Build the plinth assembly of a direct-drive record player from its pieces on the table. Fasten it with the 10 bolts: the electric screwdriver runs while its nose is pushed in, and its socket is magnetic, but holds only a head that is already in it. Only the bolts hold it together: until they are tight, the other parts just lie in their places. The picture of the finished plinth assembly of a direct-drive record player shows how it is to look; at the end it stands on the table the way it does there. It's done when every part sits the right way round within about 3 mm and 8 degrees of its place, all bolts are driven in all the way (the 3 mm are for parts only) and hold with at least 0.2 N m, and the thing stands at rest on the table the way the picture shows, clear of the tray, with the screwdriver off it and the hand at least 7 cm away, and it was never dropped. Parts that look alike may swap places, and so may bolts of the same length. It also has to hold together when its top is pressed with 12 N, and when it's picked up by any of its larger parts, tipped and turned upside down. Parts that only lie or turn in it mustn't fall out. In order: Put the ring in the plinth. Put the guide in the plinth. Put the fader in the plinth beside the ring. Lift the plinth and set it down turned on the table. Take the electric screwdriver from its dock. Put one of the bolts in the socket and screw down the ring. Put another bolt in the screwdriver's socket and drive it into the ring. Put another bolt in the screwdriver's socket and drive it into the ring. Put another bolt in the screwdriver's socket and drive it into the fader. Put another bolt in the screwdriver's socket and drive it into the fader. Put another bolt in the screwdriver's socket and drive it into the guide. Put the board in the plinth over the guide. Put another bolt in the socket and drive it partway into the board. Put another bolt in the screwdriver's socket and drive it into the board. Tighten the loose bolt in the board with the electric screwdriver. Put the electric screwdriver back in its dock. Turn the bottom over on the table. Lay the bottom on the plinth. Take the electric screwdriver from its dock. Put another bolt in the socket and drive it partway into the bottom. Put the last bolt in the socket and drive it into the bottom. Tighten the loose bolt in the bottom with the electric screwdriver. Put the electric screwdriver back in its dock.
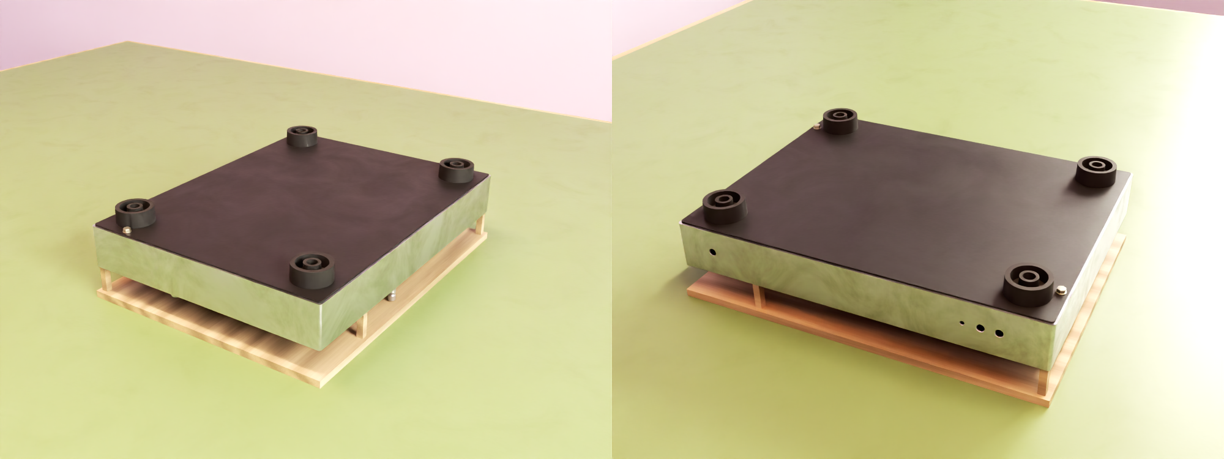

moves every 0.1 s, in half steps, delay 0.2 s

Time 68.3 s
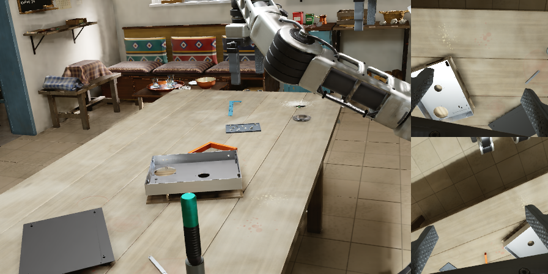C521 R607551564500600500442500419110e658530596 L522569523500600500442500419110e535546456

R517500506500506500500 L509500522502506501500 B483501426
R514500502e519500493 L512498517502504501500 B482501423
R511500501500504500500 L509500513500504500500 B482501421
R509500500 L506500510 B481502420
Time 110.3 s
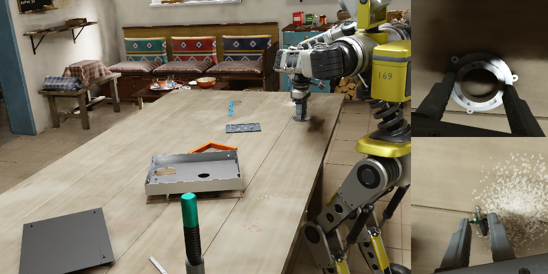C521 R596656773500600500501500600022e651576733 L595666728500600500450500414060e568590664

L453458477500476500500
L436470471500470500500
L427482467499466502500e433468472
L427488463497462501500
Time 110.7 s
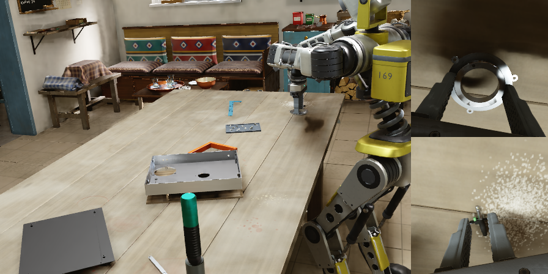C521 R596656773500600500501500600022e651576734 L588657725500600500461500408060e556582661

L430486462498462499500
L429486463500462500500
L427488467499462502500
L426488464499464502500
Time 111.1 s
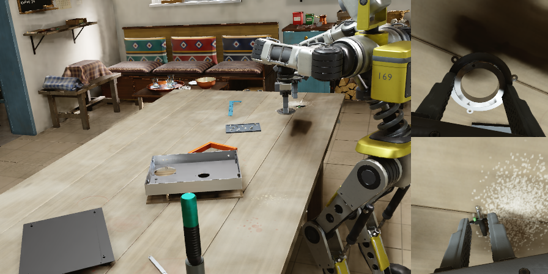C521 R596656773500600500501500600022e651576734 L572654717500600500488500401060e542576653

L428488461497464501500
L429488459497462501500
L431490458499462502500
L432490456499464502500
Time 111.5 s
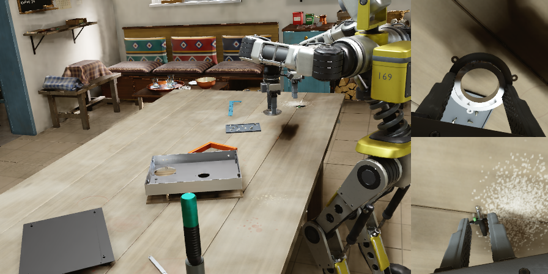C521 R596656773500600500501500600022e651576734 L556651709499600499516499401060e532573644

L432490456500464500500
L435492455498462499500
L435494455497462501500e472486456
L437494456499464502500
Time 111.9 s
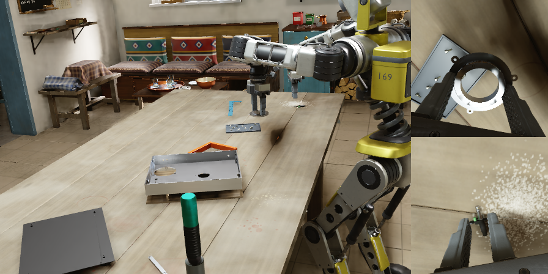C521 R596656773500600500501500600022e651576734 L543649700499600499540499408060e525571635

L439494455500464500500
R500500500 L439494451498464499500
L439492451497462501500
L442492450499462502500
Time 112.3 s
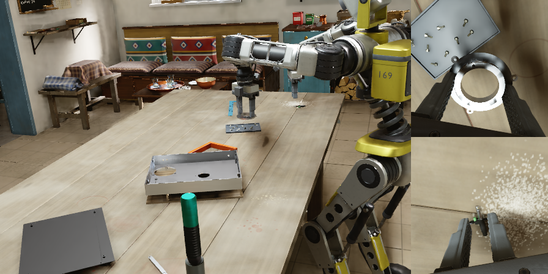C521 R596656773500600500501500600022e651576733 L528648689499600497567498425060e518569622

L446492447499464502500
L446492445498464499500
L446492445498462499500e489492450
L444494446498462499500
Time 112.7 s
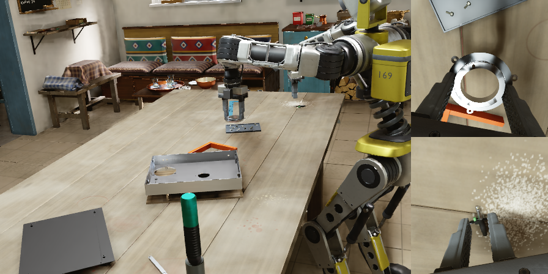C521 R596656773500600500501500600022e651576733 L515646678499600496585498447060e514568610

L444494446499464502500
L443498444499464502500
L445496443498464499500
L448496442498462499500
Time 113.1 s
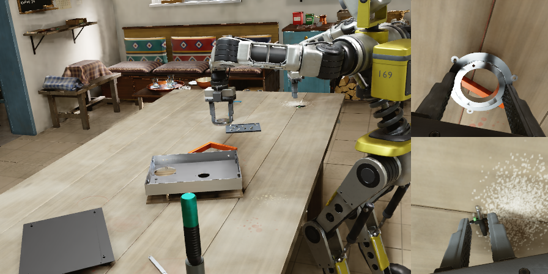C521 R596656773500600500501500600022e650576733 L503645666501600496596498473060e512568599

L448496442499462502500
L449498440499464502500
L452500439498464499500
L453498437498462499500e505500462
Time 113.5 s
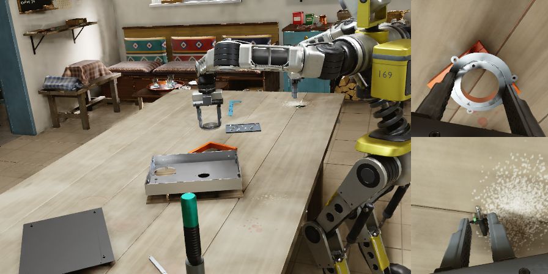C521 R596656773500600500501500600022e651576733 L491644654502600496600498501060e512569589

L453498437498462499500
L454496438500464500500e504514460
L457498437500464500500
L459500434498462499500
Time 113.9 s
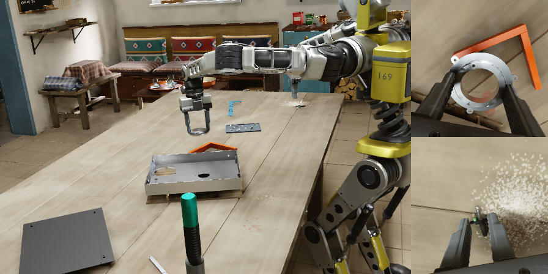C521 R596656773500600500501500600022e651576734 L481644640504600496596497529060e513570581

L459502434498462499500
L460504430498464499500
L462504426500464500500
L462504426500462500500
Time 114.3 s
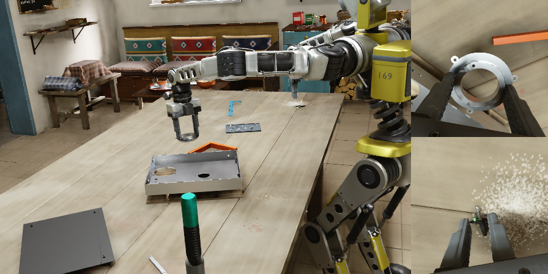C521 R596656773500600500501500600022e651576734 L472644626506600497583497555060e514573573

L461502428498462499500
L462502431498464499500
L463502433500464500500
L466504433500464500500
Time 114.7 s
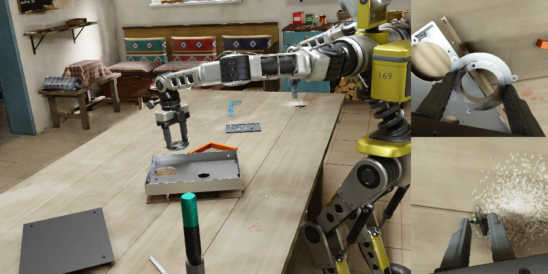C521 R596656773500600500501500600022e651576734 L463645610508600498565497576060e515575568

L470506441498470499500
L482510464497482501500
L493512488499492502500
hold
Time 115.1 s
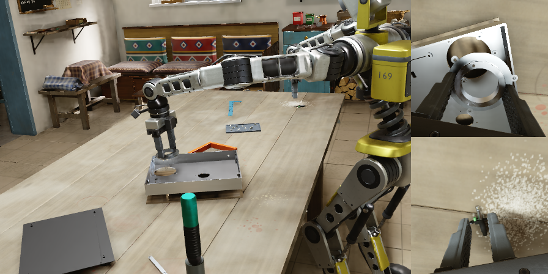C521 R596656773500600500501500600022e651576733 L456646597508600500545497589060e516576567

L500502500
L500500500
hold
hold
hold
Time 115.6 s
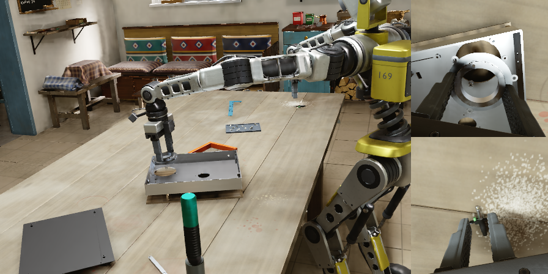C521 R596656773500600500501500600022e651576734 L456647596508600500543497590060e516576567

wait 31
L500504500
L498518499
L495532497
L495536497
L498534499
L497526501
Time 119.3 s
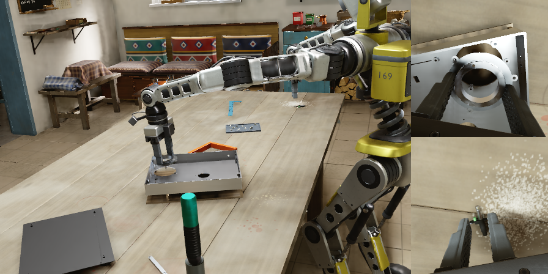C521 R596656773500600500501500600022e651576733 L455652596508600500543497590060e515578569

L499518502
L499508502
L500502500
hold
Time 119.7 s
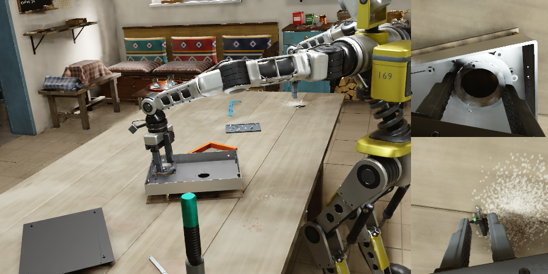C521 R596656773500600500501500600022e651576733 L455658596508600500543497590060e514580571

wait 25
L500502500
L500504500
L497506501
L497506501
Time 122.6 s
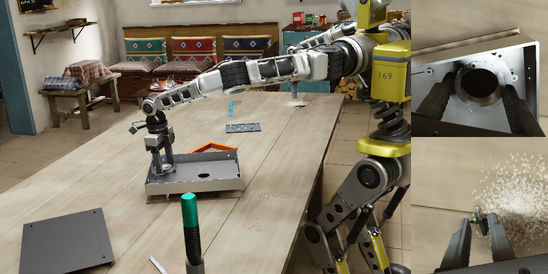C521 R596656773500600500501500600022e651576733 L455658596508600500543497590060e514580571

L496504498
L496502498501500503500
L496502500500500504500
L496502503499500506500
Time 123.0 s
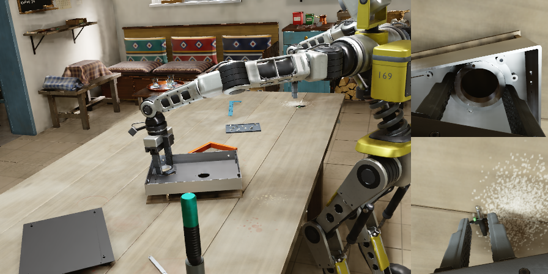C521 R596656773500600500501500600022e651576734 L454659596507600500543497590060e514580572

L497502501500500509500
L498504499502500510500
L498504499500500509500
L498504499501500507500
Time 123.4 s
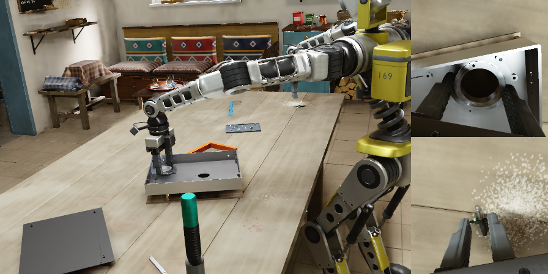C521 R596656773500600500501500600022e651576733 L454659596503600500543499590060e515580570

hold
L498502499501500503500
hold
hold
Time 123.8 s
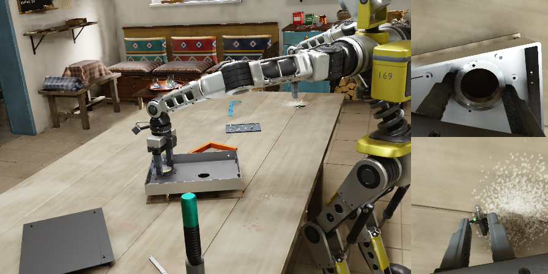C521 R596656773500600500501500600022e651576733 L454660596499600500543500590060e516580567

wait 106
L500502500500500500514
L500502500500500500509
hold
hold
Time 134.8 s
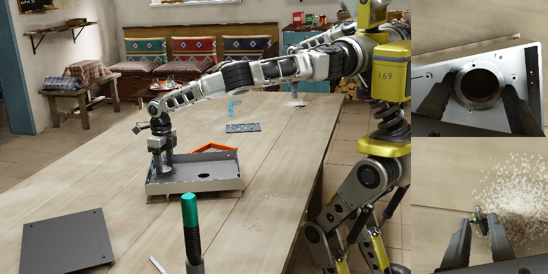C521 R596656773500600500501500600022e651576733 L454660596498600500543501590073e516580566

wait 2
L500496500
R502498496500496500500 L500480500
R503500495500494500500 L501458503
R503504495 L510440507500504500500
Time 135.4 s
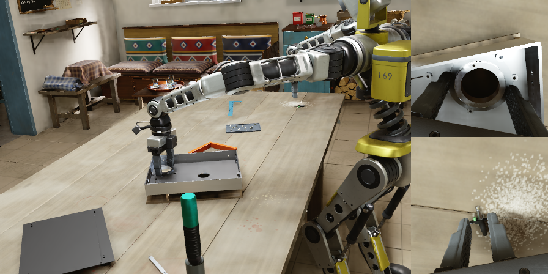C521 R596656773500600500501500600022e651576734 L454659596498600500543500590069e516579566

R502510496 L521432517500510500493
L539438534503518499500
L554448548504524500488
L562452552506526501500
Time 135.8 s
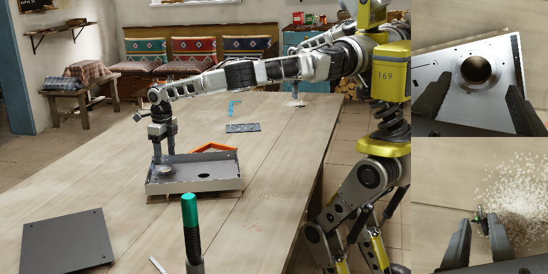C521 R597657772500600500498500600022e652576734 L458646599498600501548500588062e519577560

L563450555507528499495
L562448556507528499500
L561448558506528501494
L561448558506528501500
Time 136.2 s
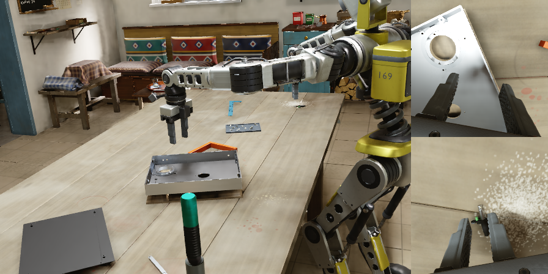C521 R597657772500600500498500600022e652576734 L471635610498600506565497576052e522577554

L560450560505528498495
L560450560506528501500
L560450560506528501495
L558450559506528501500
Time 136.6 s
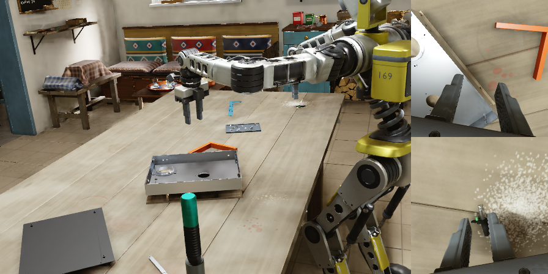C521 R597657772500600500498500600022e652576734 L482625621499599510578495563041e521576555

L558452559506528501497e489476523
L560452560507528503500
L561452558507528503500
L562452556507526503500
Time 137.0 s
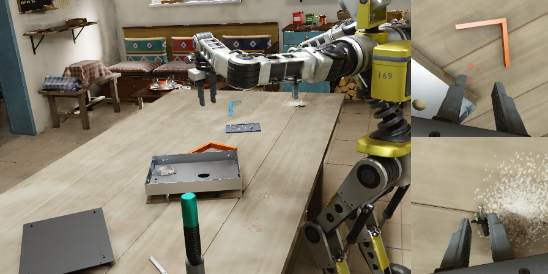C521 R597657772500600500498500600022e651575734 L497613635500599515590494542033e519571560

L563448555507526503500e492468534
L564448555507528503500
L562446556506528505500
L561448558506528505500
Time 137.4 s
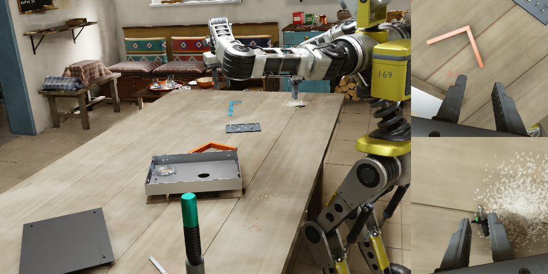C521 R597657772500600500498500600022e652576734 L511602648500598520597495523033e517565568

L561450558506526505493
L563450559506526505500
L563450557508528506500
L563452557508528506500e505460554
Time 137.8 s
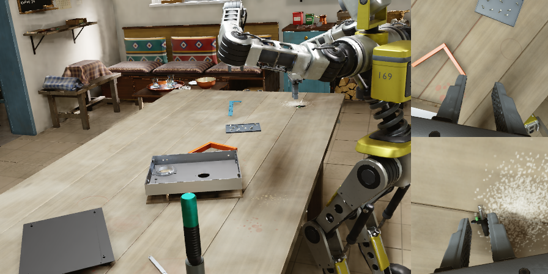C521 R597657772500600500498500600022e652576734 L524591660501597525600499502026e516557580

L558460555507524503500
L545476546505518503500
L528494534504514502500
L514508518
